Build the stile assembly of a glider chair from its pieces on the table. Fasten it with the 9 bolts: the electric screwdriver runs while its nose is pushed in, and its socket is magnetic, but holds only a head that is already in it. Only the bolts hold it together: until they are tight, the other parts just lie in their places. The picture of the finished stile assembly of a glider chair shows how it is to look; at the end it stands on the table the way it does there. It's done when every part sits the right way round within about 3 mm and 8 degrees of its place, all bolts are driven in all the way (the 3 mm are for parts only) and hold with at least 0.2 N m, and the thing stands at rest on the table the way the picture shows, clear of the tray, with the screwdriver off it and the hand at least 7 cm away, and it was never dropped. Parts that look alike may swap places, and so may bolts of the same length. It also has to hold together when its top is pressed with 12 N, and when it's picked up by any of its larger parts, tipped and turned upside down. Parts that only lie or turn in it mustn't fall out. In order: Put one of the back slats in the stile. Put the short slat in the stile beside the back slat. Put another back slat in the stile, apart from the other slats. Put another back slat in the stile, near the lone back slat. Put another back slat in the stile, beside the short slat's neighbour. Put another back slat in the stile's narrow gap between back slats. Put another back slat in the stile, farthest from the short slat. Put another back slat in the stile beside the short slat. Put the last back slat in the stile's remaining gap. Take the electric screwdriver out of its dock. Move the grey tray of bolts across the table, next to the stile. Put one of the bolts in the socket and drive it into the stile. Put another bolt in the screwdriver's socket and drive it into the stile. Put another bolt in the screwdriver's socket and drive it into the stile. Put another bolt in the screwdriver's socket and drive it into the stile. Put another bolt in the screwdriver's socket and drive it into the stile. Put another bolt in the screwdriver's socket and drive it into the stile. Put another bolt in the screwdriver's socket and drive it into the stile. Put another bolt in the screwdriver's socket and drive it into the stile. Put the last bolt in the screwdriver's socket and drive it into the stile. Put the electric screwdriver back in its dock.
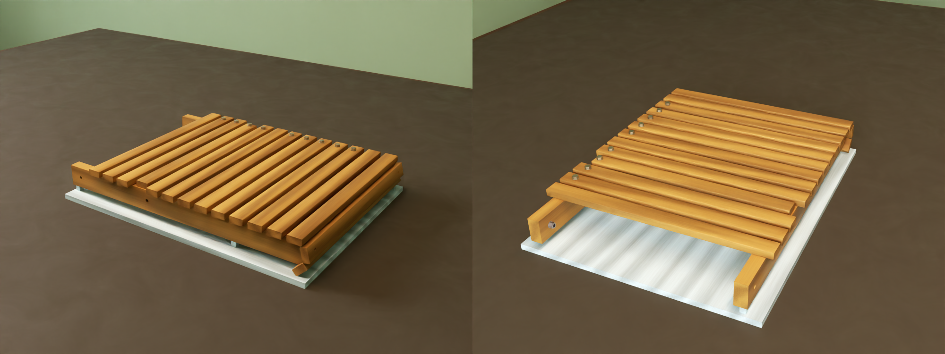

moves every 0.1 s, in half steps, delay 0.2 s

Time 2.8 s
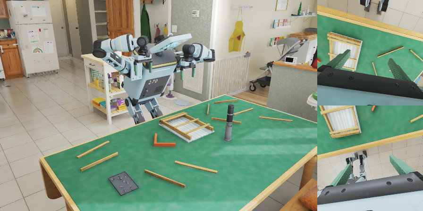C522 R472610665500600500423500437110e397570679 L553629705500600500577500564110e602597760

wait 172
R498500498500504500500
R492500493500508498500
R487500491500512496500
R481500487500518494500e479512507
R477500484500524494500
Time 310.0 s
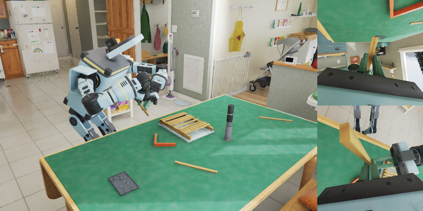C522 R468644613483585549533458585006e409625563 L475655616467542415582469452014e504623738

hold
hold
hold
hold
hold
R500500500500500500529
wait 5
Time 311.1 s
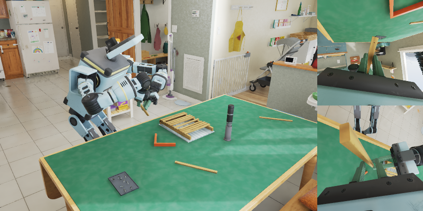C522 R468644613483585549533458585035e409625563 L475655616467542415582469452014e504623738

hold
R506498496
R515494491
R529490484e520484507 L502498502
R536488477498500500505e522472508 L504498506
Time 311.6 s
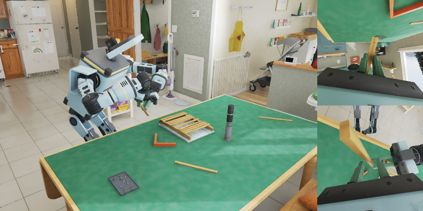C522 R470644612483585549533458584035e410624563 L475655616467542415582469452014e504623738

R528496470494502494500 L507494515500502494500
R510512467491506487508 L512492525499508484500
R483532465487510481500 L522496532498518468500
R458548465484510475508 L529504536500528452500
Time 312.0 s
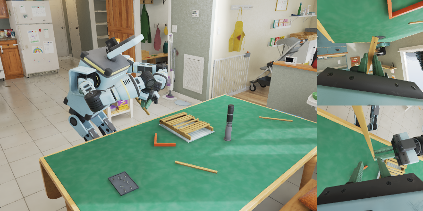C522 R475644606488588546533459585047e411621564 L476654619468544416579464451014e505622741

R442554466482512473500 L534510533499536438500
R438552467482512475504 L536516529497544430500
R448544474484510479500 L540520527497552426500
R463532483487506483500 L540520527499556428500
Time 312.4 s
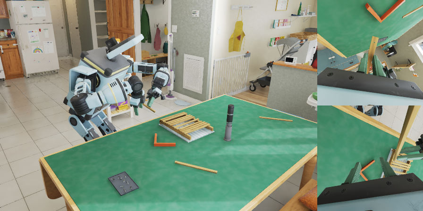C522 R466653599506593537533464587059e395623559 L482656625469555423549440437014e505622745

R479518490493504489500 L540520527501560430500
R490508493 L540520525501562432500
L540518525501566436500
L540518527503570438500
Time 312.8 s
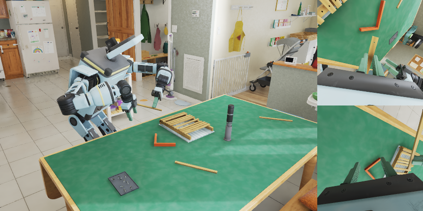C522 R459659596518594529533467589059e377623557 L492660632473573437475432431014e505621744

R500500500 L538518529504572442500
L538518529506574446500
L538520527506576450500
L538520525507578454500
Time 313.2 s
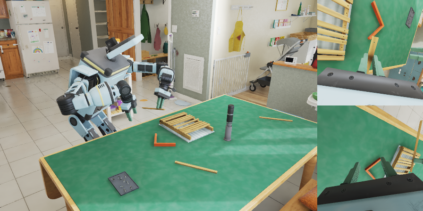C522 R459659595517594529533467588059e377623557 L500664638478586454419457459014e505619741

L542518527509582459500e494484475
L542516527511582463500
L540516527513584465500
L538518527512586469500
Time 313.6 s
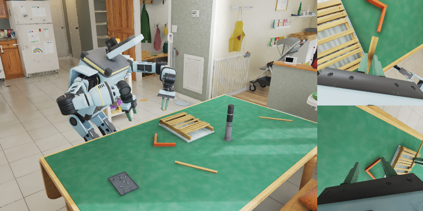C522 R459659595517594529533467588059e377623557 L509668644484594471402487513014e503616736

L538518527514582475500
L536522525513574481500
L529530520511560485500
L519538515509542491500
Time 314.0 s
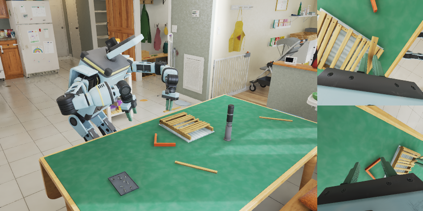C522 R459659595517594529533467588059e377623557 L516672649490599487421499561014e502616731

L509542509506522494500
L502542504502508498500
L500532500
L500522500
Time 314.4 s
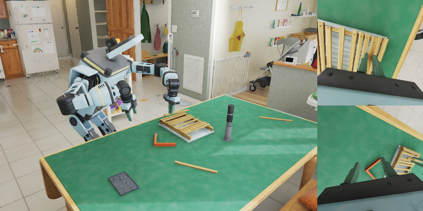C522 R459659595517594529533467588059e377623557 L520681652493600496440500580014e501620728

hold
hold
hold
L500500500
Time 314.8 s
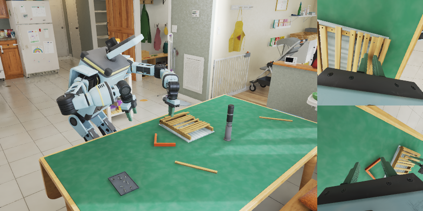C522 R459659595517594529533467588059e377623557 L520684652493600495440500580014e501621728

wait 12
L500504500
L502510500
L502516500
L502516500
L502510498
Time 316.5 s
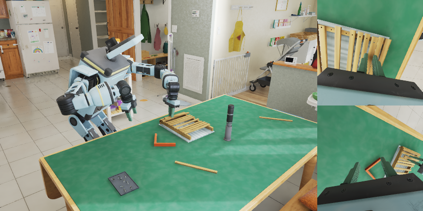C522 R459659595517594529533467588059e377623557 L520685652493600495440500580014e501622728

L502504500
L498502502
L496502504
L498502504
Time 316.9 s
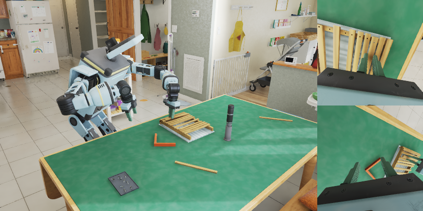C522 R459659595517594529533467588059e377623557 L520687652493600495440500580014e501623728

L498502504
hold
L498502502
hold
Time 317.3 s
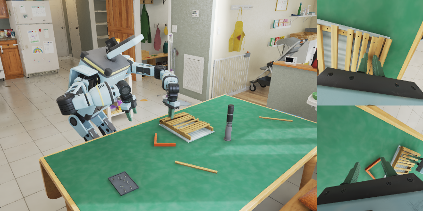C522 R459659595517594529533467588059e377623557 L519688653494600495440500580014e501623729

L500504498
hold
L502502496
L502502494
hold
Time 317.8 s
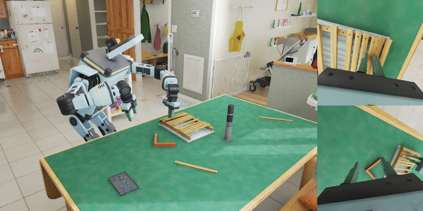C522 R459659595517594529533467588059e377623557 L519688653494600496440500580014e501623728

L500502498
L500502502
L498502504
L496502504
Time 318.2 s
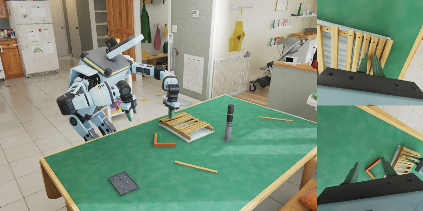C522 R459659595517594529533467588059e377623557 L520689652493600495440500580014e501624728

L496502504
hold
L498502500
L500504498
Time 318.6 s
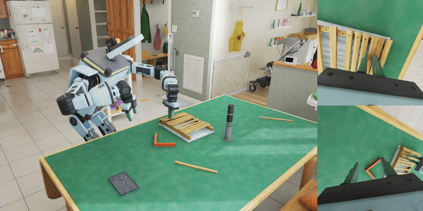C522 R459659595517594529533467588059e377623557 L519689653494600495441500581014e501624729

L500504496
L500502496
L500502494
hold
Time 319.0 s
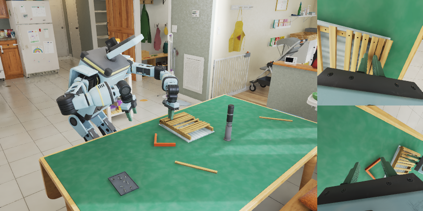C522 R459659595517594529533467588059e377623557 L519689652494600496440500580014e501624728

hold
L498502500
L496502500
hold
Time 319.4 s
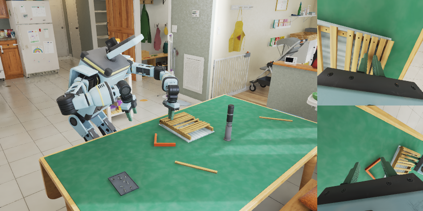C522 R459659595517594529533467588059e377623557 L519690652494600496440500580014e500624727

L496500500
hold
hold
hold
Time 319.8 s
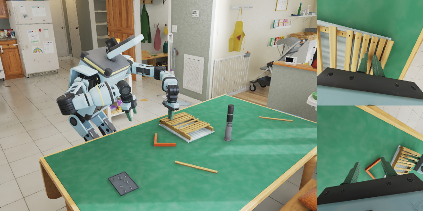C522 R459659595517594529533467588059e377623557 L519690652494600496440500580014e501624728

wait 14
L498500500
hold
L498502500500500502514
L498502498500500502505
L500500500
hold
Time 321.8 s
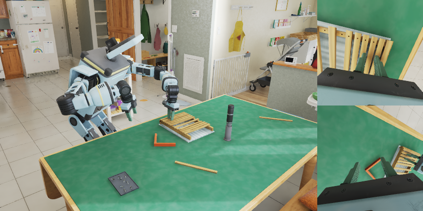C522 R459659595517594529533467588059e377623557 L519690652493600496441499580028e501625728

hold
hold
hold
L500496500
L500490500500500498503
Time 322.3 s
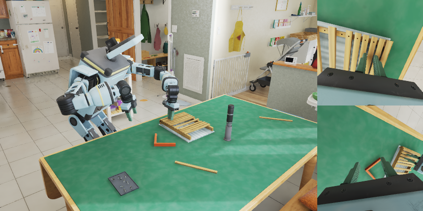C522 R459659595517594529533467588059e377623557 L519690652493600496441499580019e501625728

L500478500
L500466500500500500511
L500448498
L502434500500500500514
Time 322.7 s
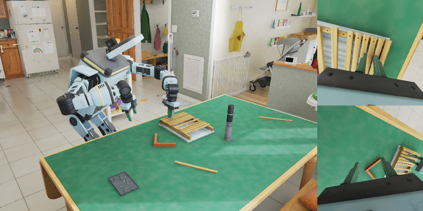C522 R459659595517594529533467588059e377623557 L519686652494600495440500580026e501622728

L502428500
L500432500500500500504
L500450500
L500470502
